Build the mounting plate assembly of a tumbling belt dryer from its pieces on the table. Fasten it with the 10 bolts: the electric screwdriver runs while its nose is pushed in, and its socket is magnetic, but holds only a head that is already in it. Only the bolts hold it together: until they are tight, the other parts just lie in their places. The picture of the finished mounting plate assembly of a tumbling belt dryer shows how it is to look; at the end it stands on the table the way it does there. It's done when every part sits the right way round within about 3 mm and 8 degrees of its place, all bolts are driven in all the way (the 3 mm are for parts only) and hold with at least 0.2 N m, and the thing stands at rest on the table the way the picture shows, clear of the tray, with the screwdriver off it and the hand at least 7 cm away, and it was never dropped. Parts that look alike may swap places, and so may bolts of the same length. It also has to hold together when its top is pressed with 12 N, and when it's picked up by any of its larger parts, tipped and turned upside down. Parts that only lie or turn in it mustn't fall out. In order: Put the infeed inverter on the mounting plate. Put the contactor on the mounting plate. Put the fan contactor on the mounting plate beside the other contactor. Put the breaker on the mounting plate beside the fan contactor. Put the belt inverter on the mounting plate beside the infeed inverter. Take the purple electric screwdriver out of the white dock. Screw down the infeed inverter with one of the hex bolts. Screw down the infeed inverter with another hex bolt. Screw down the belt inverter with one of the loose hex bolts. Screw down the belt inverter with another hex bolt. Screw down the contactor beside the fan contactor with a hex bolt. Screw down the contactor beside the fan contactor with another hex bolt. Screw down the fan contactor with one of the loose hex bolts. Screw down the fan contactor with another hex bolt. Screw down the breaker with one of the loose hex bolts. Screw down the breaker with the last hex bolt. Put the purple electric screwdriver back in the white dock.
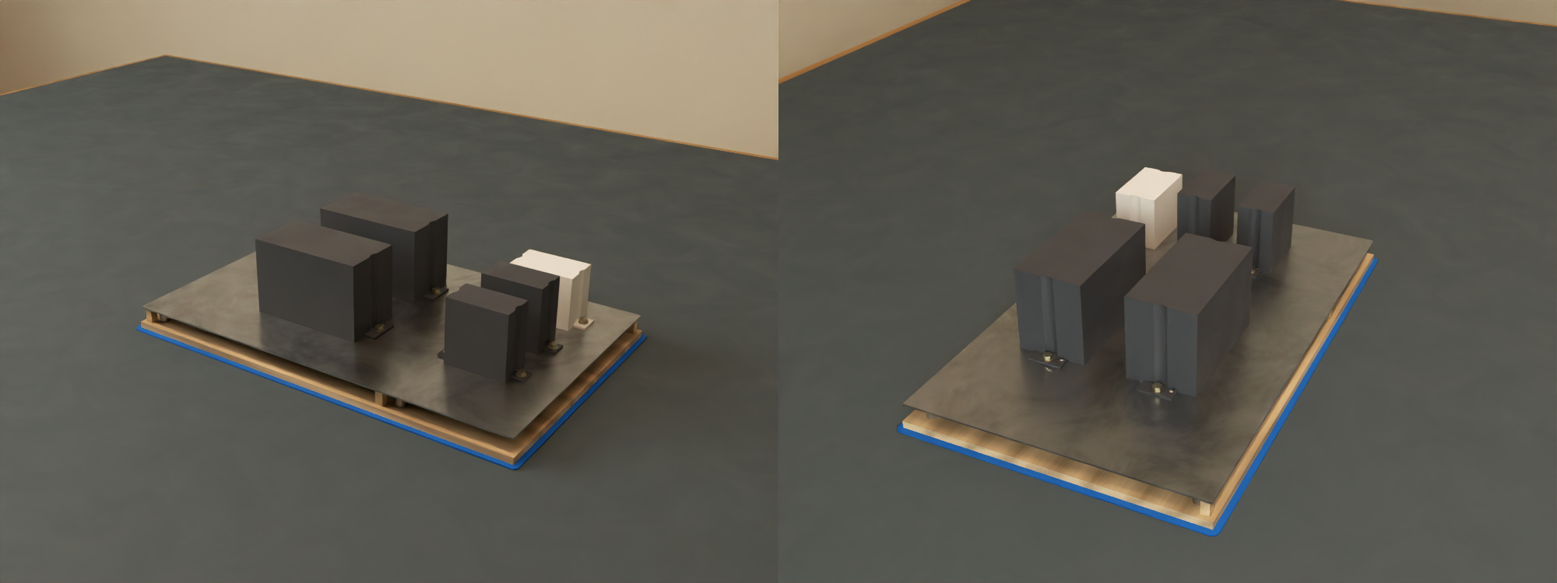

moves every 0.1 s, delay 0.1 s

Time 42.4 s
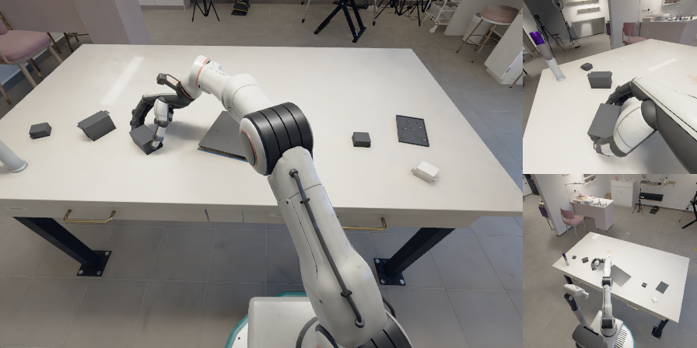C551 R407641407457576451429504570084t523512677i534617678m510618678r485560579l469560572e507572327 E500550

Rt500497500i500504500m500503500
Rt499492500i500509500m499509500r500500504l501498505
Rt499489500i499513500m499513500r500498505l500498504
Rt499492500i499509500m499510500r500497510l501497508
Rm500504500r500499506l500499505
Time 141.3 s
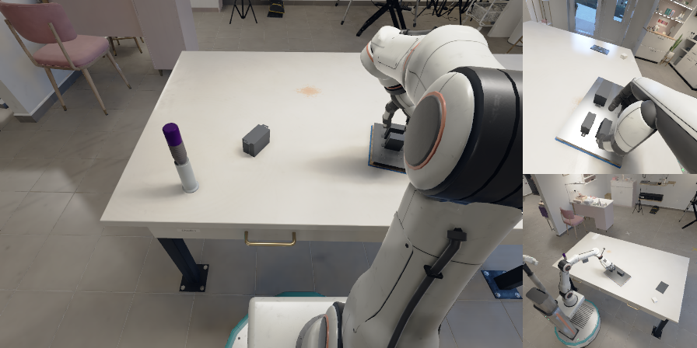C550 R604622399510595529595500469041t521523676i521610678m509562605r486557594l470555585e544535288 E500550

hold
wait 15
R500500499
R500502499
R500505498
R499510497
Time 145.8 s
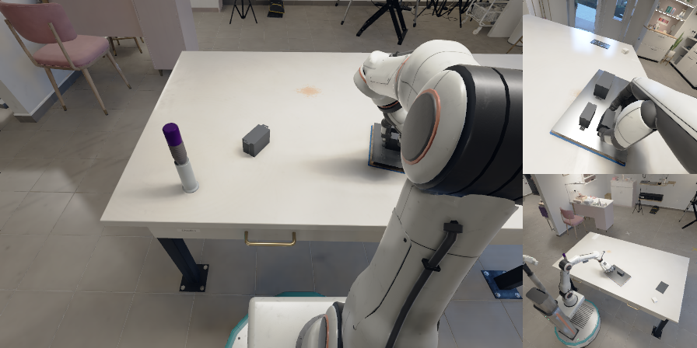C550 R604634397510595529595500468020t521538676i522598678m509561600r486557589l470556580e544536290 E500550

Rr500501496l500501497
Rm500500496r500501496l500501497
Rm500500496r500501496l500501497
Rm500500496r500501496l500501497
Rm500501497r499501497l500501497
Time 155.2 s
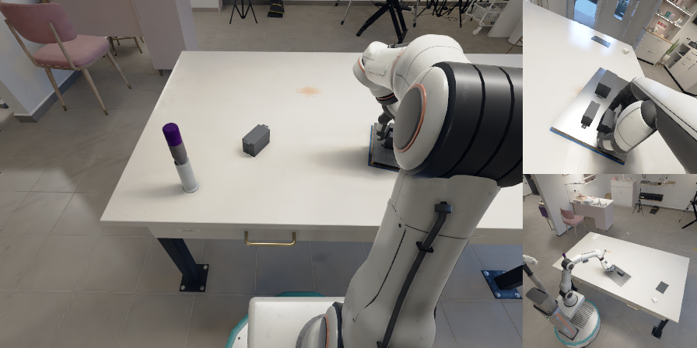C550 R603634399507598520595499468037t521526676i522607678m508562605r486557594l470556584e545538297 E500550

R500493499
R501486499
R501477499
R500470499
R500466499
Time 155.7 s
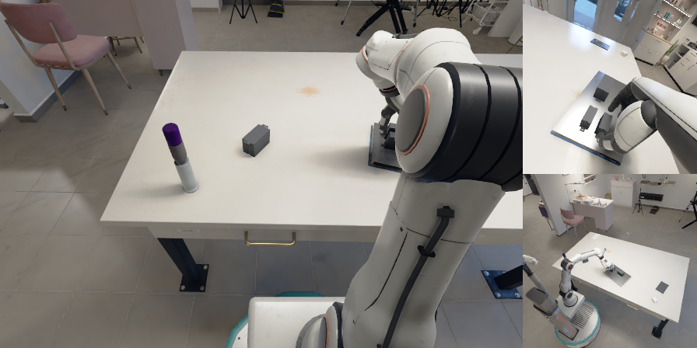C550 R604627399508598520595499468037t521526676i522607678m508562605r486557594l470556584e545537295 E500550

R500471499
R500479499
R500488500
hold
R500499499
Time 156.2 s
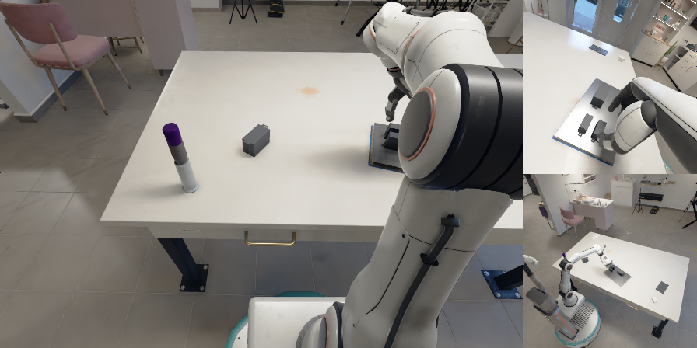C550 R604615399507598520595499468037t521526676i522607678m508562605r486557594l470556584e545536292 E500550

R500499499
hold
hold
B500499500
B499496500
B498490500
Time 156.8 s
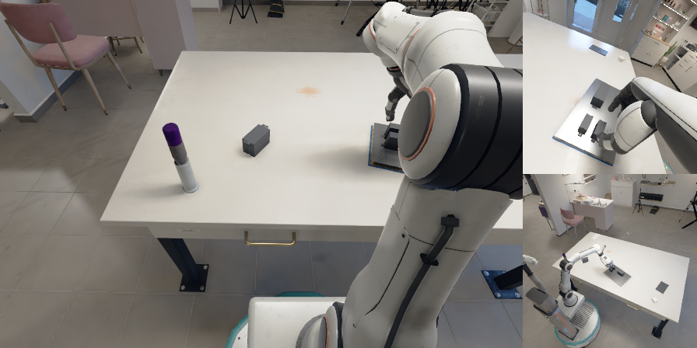C550 R604615399508598519595499468037t521526676i522607678m508562605r486557594l470556584e545536292 E500550

B497484500
B497479500
B496474500
B495468500
B494463500
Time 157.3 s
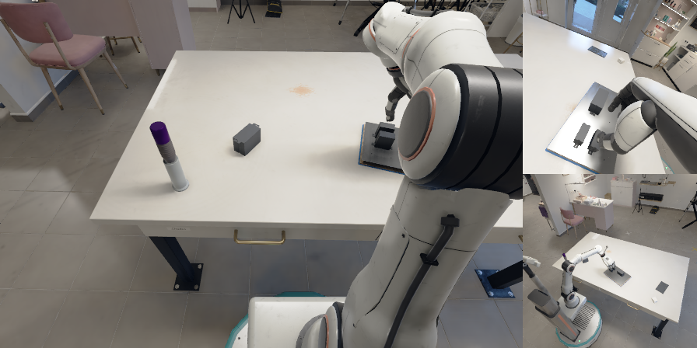C550 R614613397508598519595499468037t521526676i522607678m508562605r486557594l470556584e556534290 E500550

B493459500
B492454500
B491451500
B491446500
B491444500
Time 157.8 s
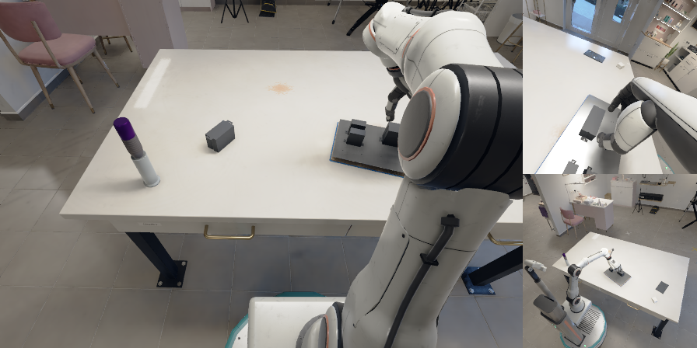C551 R605616396508598520595499469037t521526676i522607678m508562605r486557594l470556584e547538289 E500550

B490440500
B489436500
B488433500
B488431500
B488429500
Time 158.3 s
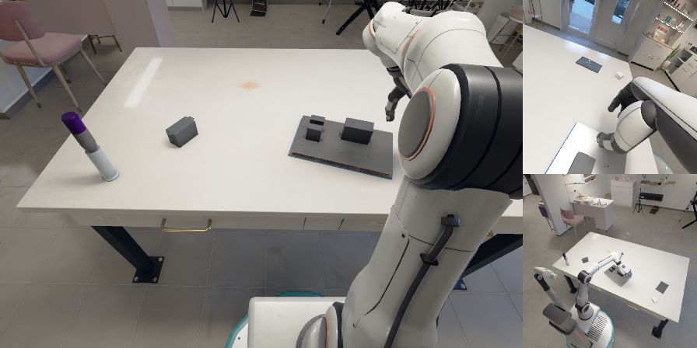C550 R609615396508598519595499469037t521526676i522607678m508562605r486557594l470556584e551536289 E500550

B488428499
B487427499
B487426500
B488426500
B488428500
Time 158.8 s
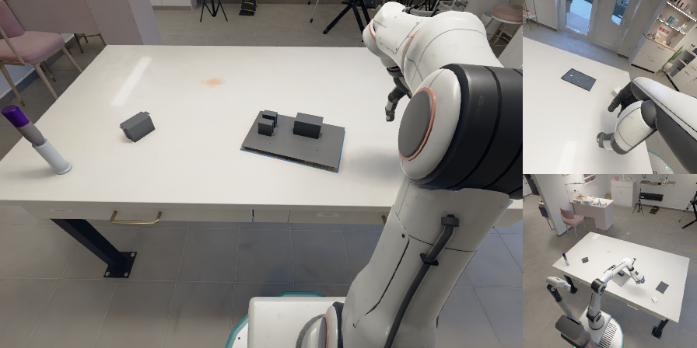C551 R611617393508598520595499468037t521526676i522607678m508562605r486557594l470556584e556538286 E500550

B488428500
B488429500
B488430500
B488431500
B489433500
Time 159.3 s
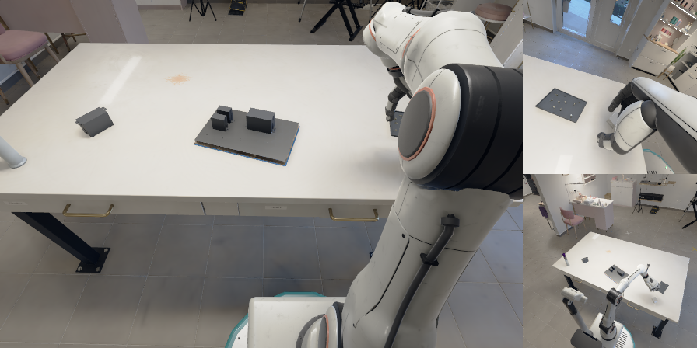C550 R609618394508598519595499468037t521526676i522607678m508562605r486557594l470556584e550539287 E500550

B489436500
B490439500
B490444500
B491447500
B492451500
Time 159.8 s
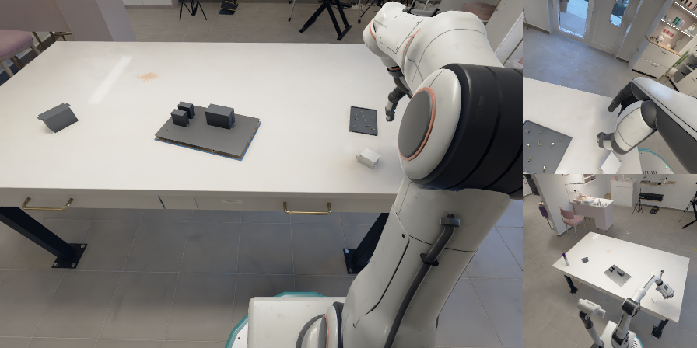C550 R609616397507598520595499469037t521526676i522607678m508562605r486557594l470556584e553537290 E500550

B493456500
B493460500
B494464500
B495469500
B496475500
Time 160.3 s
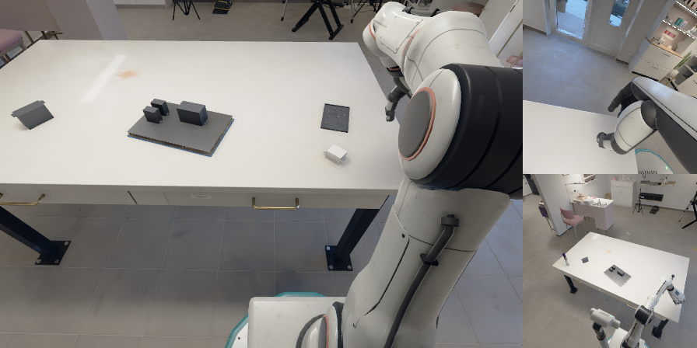C550 R604614398508598520595499468037t521526676i522607678m508562605r486557594l470556584e544535292 E500550

B496480500
B497486500
B498491500
hold
hold
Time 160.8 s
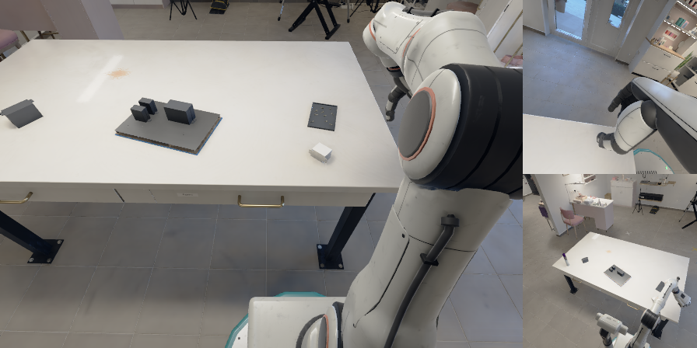C550 R607613399507598520595499469037t521526676i522607678m508562605r486557594l470556584e549534292 E500550

hold
hold
hold
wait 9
R499500499500497501500
R497500500501494501500t500499500i500501500
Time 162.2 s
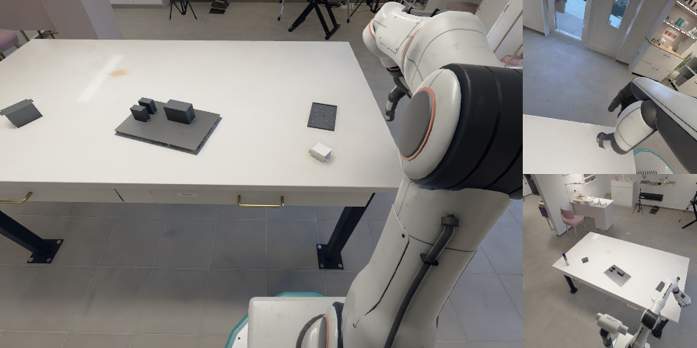C550 R607613399507598520595499469037t521526676i522607678m508562605r486557594l470556584e549534292 E500550

R495500500502489502500
R492501500502484504500
R490501500503479505500
R488502501504475506500t500499500i499501500
R488503501504474507500
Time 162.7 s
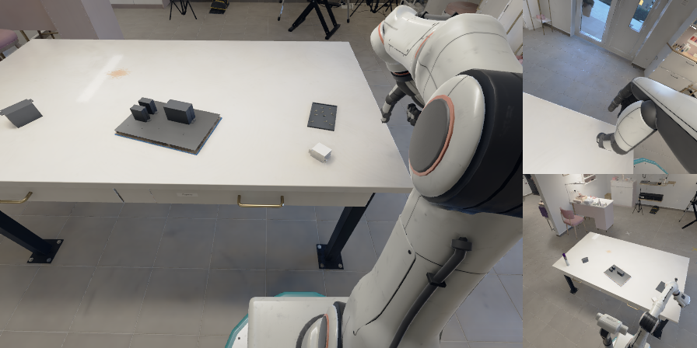C550 R603614400497597522600505493038t521525676i522608678m508562606r486557594l470556584e548532284 E500550

R488503502504474507500t500498500i500501500
R488503502504476506500
R489502502504478505500i500501500
R491502502504480505500
R492501502504481505500t500499500i500501500
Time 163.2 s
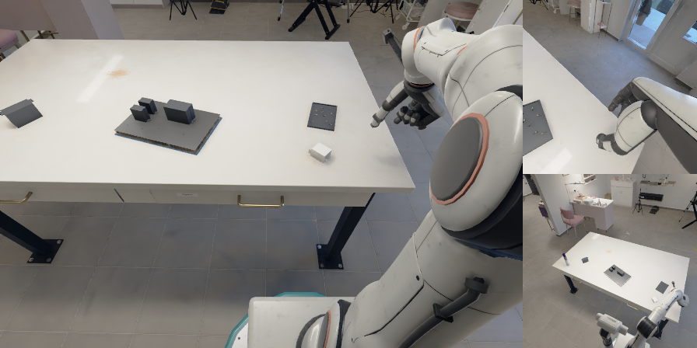C550 R595616401476595521591515538041t521523676i521609678m508562606r486557594l470556584e548530275 E500550

R492501501503482505500
R492502502503483505500t500499500i500501500
R493502502503483505500
R493502502503484504500t500499500i500501500
R492502502503483505500
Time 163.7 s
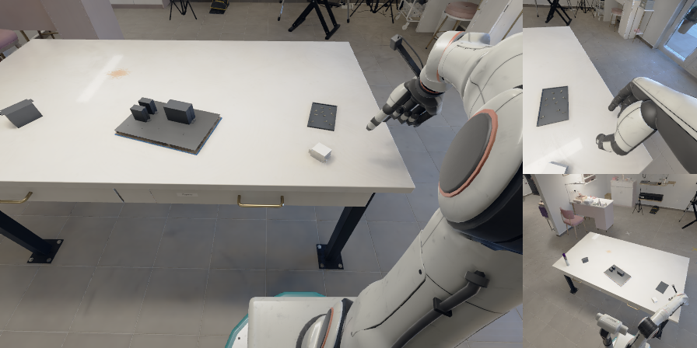C550 R590618402462591514572519567042t521522676i521610678m508562606r486557594l470556584e550530276 E500550

R491502503503482505500t500499500i500501500
R491502504503481505500t500499500
R489503504503480506500t500498500i500502500
R488503504504478506500i500501500
R487503504504476507500i500502500
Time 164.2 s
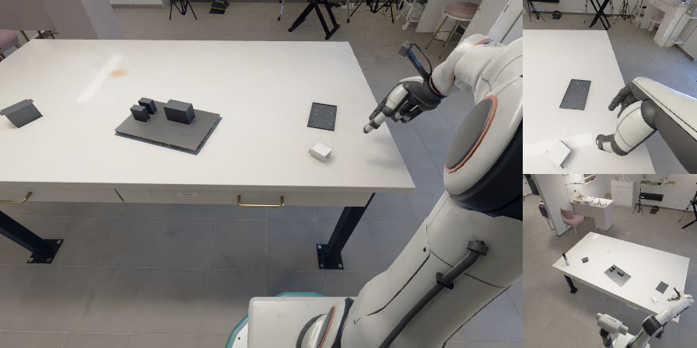C550 R585619403452588503543521588044t521521676i521612678m508562606r486557594l470556584e556532283 E500550

R486503505504476507500i500501500
R486504506503475507500t500499500i500502500
R485504506503473508500i500501500
R485504506503474508500t500498500i500501500
R485504506504474508500
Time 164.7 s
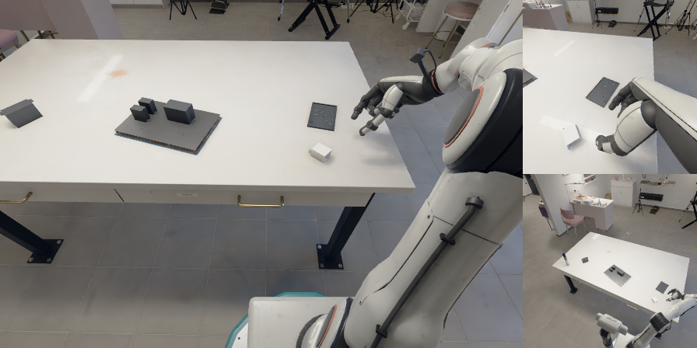C550 R577621405446582483496517598047t521520676i521614678m508562606r486557594l470556584e565539297 E500550

R485504505504473508500t500498500i500501500
R484503505503474507500
R483503505502474507500i500502500
R483504504502474508500t500499500
R484505504502475507500
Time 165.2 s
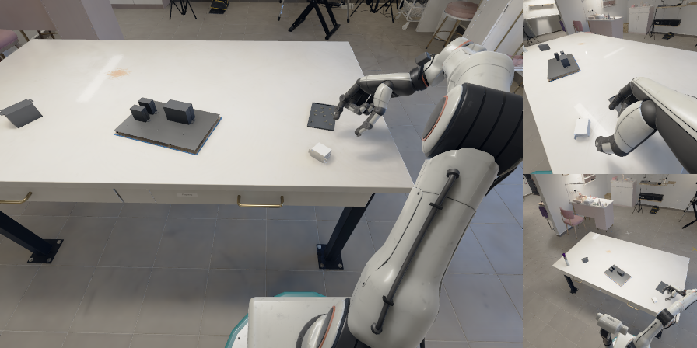C550 R568623407451578460444507583050t521517676i521615678m508562606r486557594l470556584e574558320 E500550

R486507504502480506500
R491510502501488504500
R496510500500494502500
R498506499
hold
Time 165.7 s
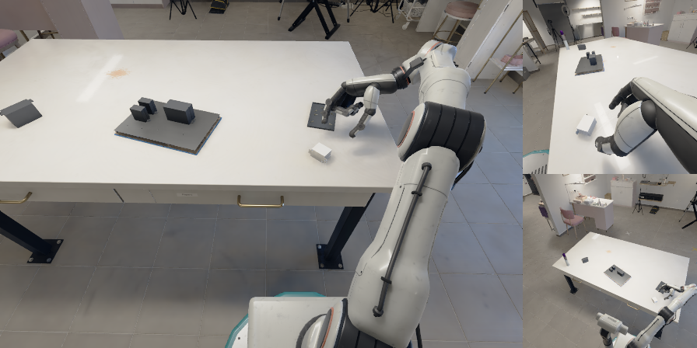C550 R564627408458576450424501566050t521517676i521616678m508562606r486557594l470556584e575569328 E500550

hold
hold
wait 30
R499499498
R497499496
R493499492500501500500t500501500i500499500
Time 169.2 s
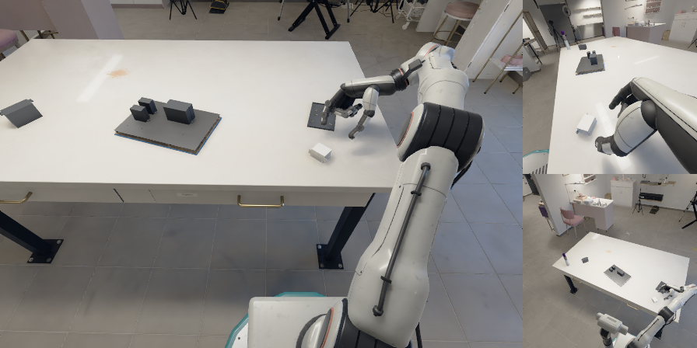C550 R563628408457575450424501565050t521517676i521616678m508562606r486557594l470556584e575569328 E500550

R488498487
R484499482500502500500
R481505478500502500500t501507500i501494500m500500498r500500499l500500499
R482511478t501515499i501486499m501499495r500500496l501500496
R486515484500501500500t501500500i499500500m500500499r500500499l501500500
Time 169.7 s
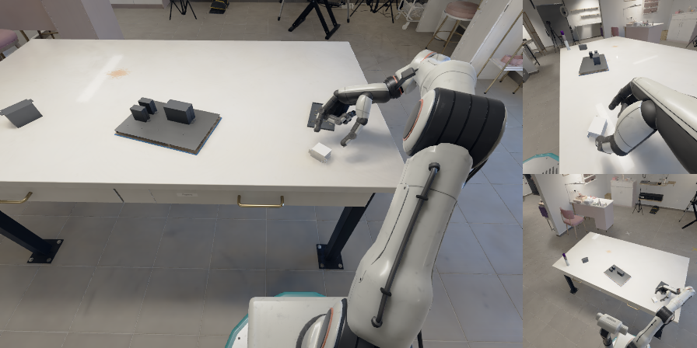C550 R556630399456575451426501567044t521521676i522612678m508562605r486557593l470556584e571558321 E500550

R493515491t500495500i499504500m500500502r500500501
R496515494
R497514496l500500501
R497512496r500500501
R498509497
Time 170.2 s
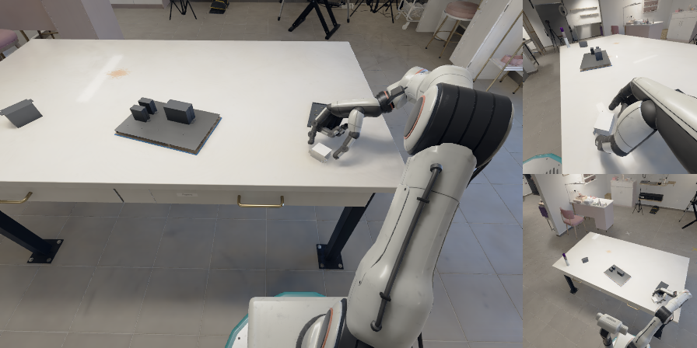C550 R552638395456575451427501568047t522519676i521613678m509562605r486557593l470556584e569555319 E500550

R499506498
R499503499
R499501499
hold
hold
hold
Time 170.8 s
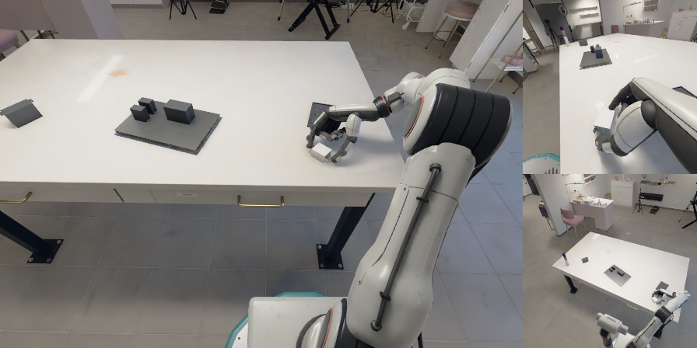C550 R552641395456575451427501568047t522519676i521613678m509562605r486557594l470556584e569555319 E500550

hold
hold
R500499499
hold
hold
R500499499
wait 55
Rt500503500i500498500
Rt500506500i500495500
hold
Rt500505500i500495500
Rt500504500i500495500
Ri500495500
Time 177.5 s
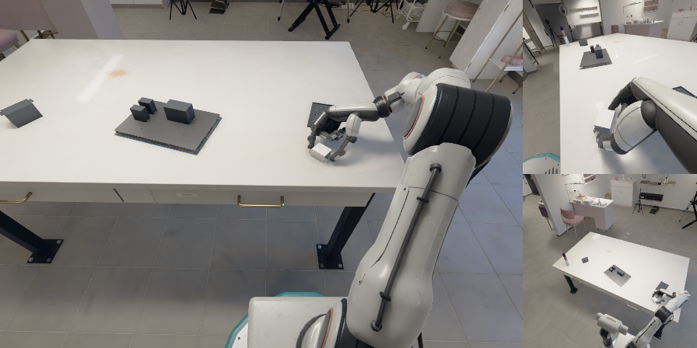C550 R552641395456575451427501568038t522525676i521608678m509562605r486557594l470556584e569555319 E500550

Rt500504500i500495500
Rt500504500i500495500
Rt500504500i500495500
Rt500504500i500495500
Rt500504500i500495500
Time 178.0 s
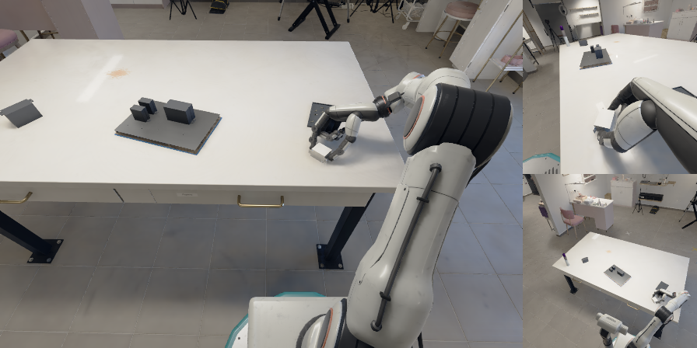C550 R552641395456575451427501568027t522532676i522600678m509561605r486557594l470556584e569555319 E500550

Ri500499500
Rt500499500
Rt500504499i500493498m500500499r500500499
Rt501511498i501486497m500500496r500500496l500500497
Rt501517497i502482496m500500495l501500496
Rm500500495r500500496
Rt501517496m500500495r500500496l501501496
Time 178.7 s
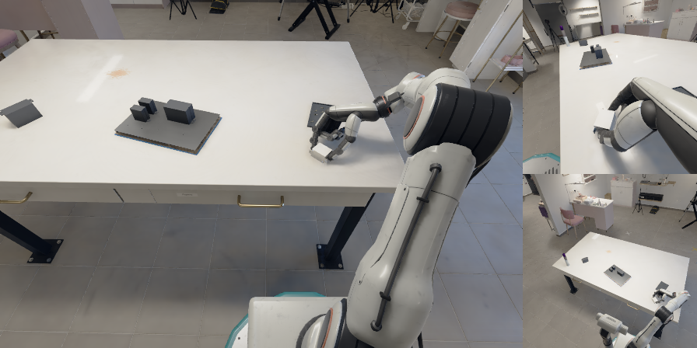C550 R552641395456575451427501568024t522533676i522597678m509562602r486557591l470556582e569555319 E500550

Ri502484496m500500496r500500496
Rm500500496r500501496l500501497
Rt501516497m500500496r500501496l500501497
Rm500500496r500501496l500501497
Rm500500496r499501496l500501497
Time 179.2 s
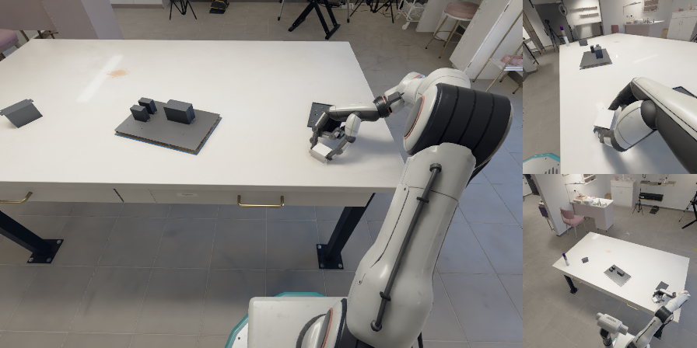C550 R552641395456575451427501568023t522535676i522597678m509562595r486557585l470557577e569555319 E500550

Rm500501496r499501497l500501497
Rr499502498
Rm500502498r500502498l500501498
Rl500501499
Rr500502499
hold
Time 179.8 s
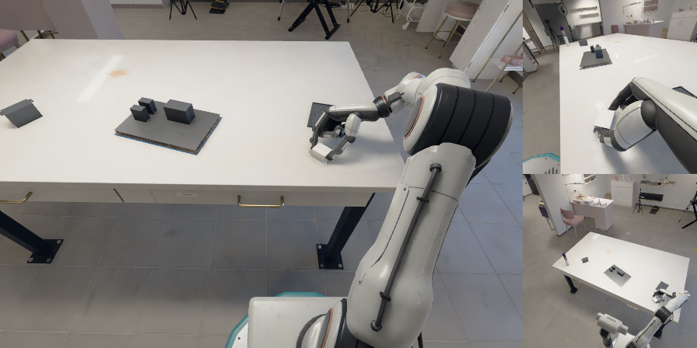C550 R552641395456575451427501568024t522534676i522597678m509564589r486561580l469559572e569555319 E500550

R500498499
R500495499
R500491499
R500484499
R494480500502500499500
R479477503505499497500
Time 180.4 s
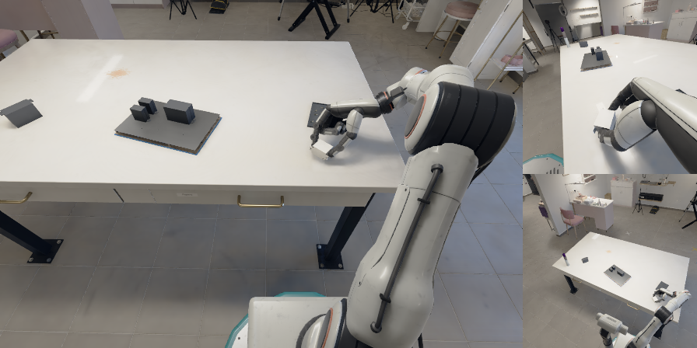C550 R552636394456576452427501568024t522534676i522597678m509564589r486561580l469559572e568554318 E500550

R464479504508497495500
R453483505511496493500
R449487506513497493500
R446488507513497493500
R446489506513497493500
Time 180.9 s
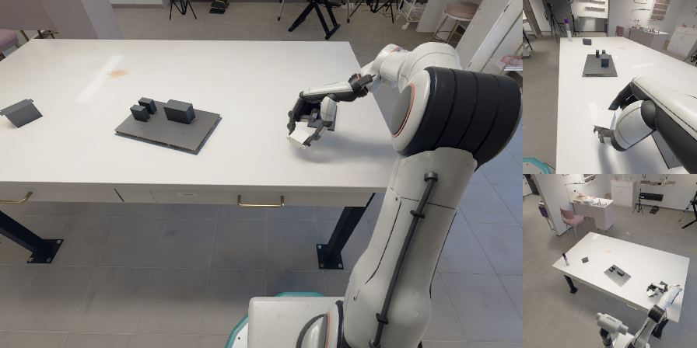C550 R527628399468588466422497563024t522534676i522597678m509564589r486561580l469559572e554543308 E500550

R447490505513497493500
R447490505514498493500
R447491505514498493500
R446492505514497493500
R447493506514497493500
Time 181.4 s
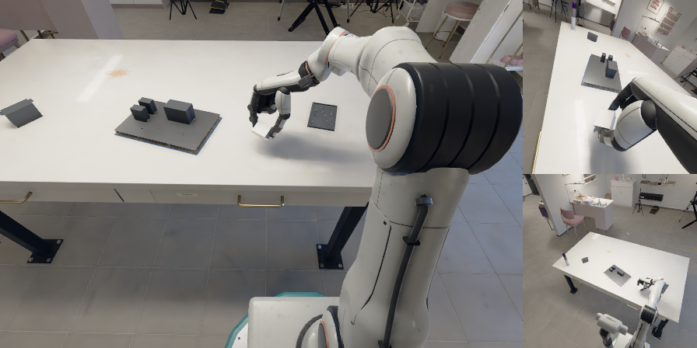C550 R499624403483598486418494557024t522535676i522597678m509564589r486561580l469559572e543536298 E500550

R447493506515497493500
R447493505515497493500
R446494505514497493500
R447495506514497494500
R446496506514497494500
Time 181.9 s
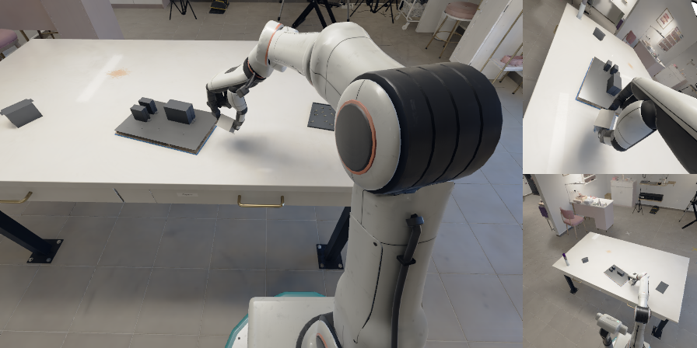C550 R474621407496600507414493551024t522535676i522597678m509564589r486561580l469559572e536535293 E500550

R447496506514497493500
R446495505515497493500
R447497505515496494500
R447498506514496494500
R447500506514496493500
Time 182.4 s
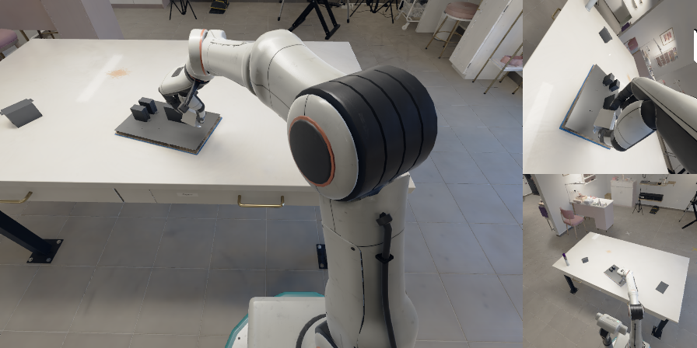C550 R446620411508595531410493543024t522535676i522597678m509564589r486561580l469559572e525537294 E500550

R448500506514496493500t500516496
R451500505514497494500
R452500505513497494500
R451500506513496494500
R451501507514496494500
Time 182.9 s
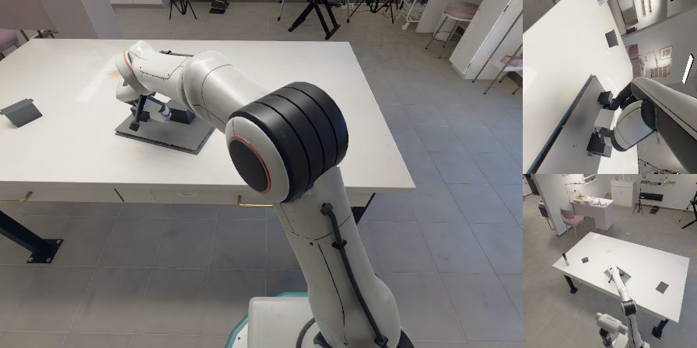C550 R419620416518583552407497537024t521535676i522597678m509564589r486561580l469559572e510544299 E500550

R450502507514496493500
R453504506513497494500
R461509505512497495500
R472515504509497496500t501515497
R485518503
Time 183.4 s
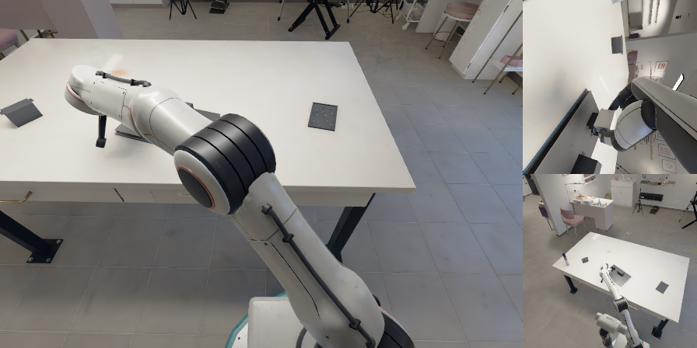C550 R395623419523569569405500531024t521535676i522597678m509564589r486561580l469559572e493557303 E500550

R496518501503499500500
R501516500
R501512500
R501507500
R501503500
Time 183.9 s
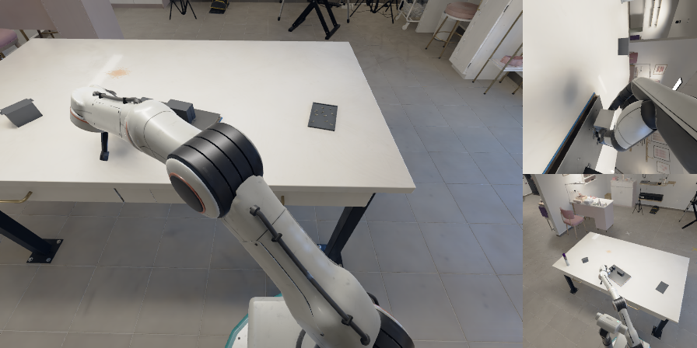C550 R392631420523566571405500530024t521535676i522597678m509564589r486561580l469559572e490562304 E500550

hold
hold
R501499499
Rt502516497
hold
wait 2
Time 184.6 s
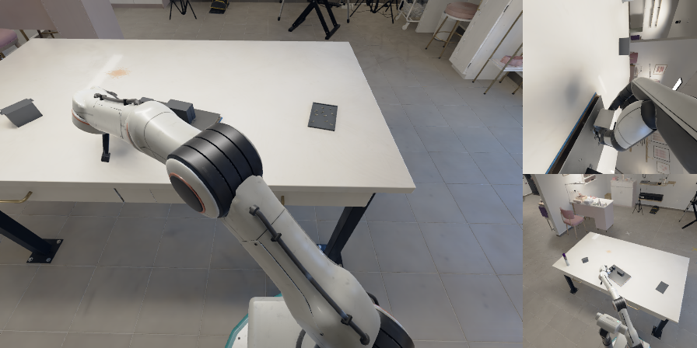C550 R392632420523566572405500530024t522535676i522597678m509564589r486561580l469559572e489562305 E500550

hold
hold
Rt501516496
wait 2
R502500499
R502502499500501501500
R502503499
R501502499
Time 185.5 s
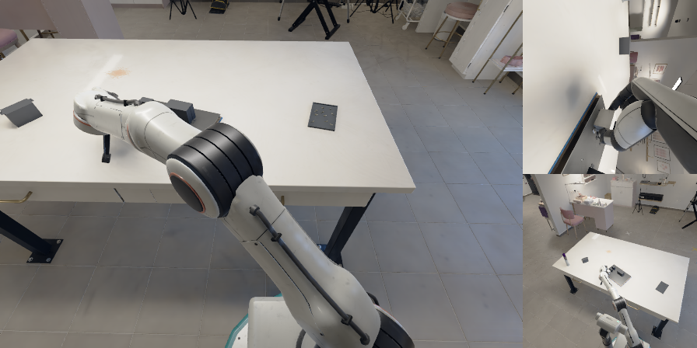C550 R393633420523566571405499531024t522535676i522597678m509564589r486561580l469559572e489562305 E500550

R501501499
R501501499
R501501499
Rt501515497
hold
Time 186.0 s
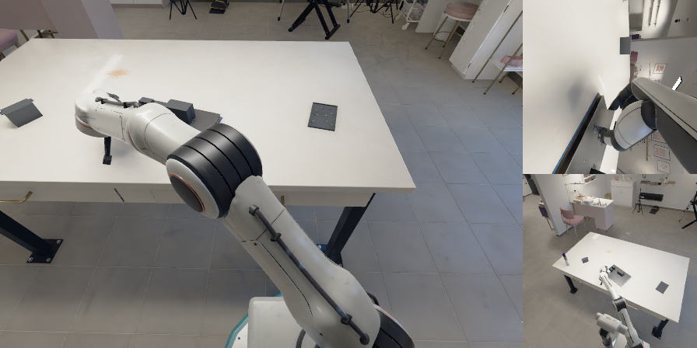C550 R393635420523566571405499531024t521535676i522597678m509564589r486561580l469559572e489563305 E500550

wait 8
Rt501507499i501493499
Rt500499500i500501500
hold
Rt500499500i500501500
Rt500498500i500502500
Rt500497500i500503500
Rt500491500i500509500m500498507r500498506l500499502
